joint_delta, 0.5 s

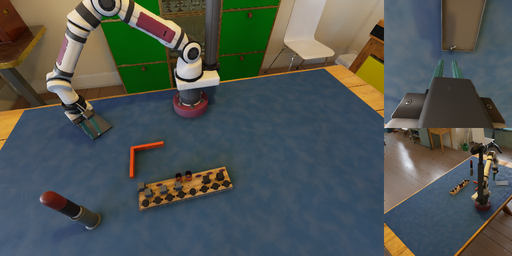R joints 73 45 93 -11 49 55, 133 -420 52, 2 1 -100, -60 80 0, 21. Camera 654 -95 614, -63 9 -77, 18 98 -3

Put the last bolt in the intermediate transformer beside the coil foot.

R540530500488460455500
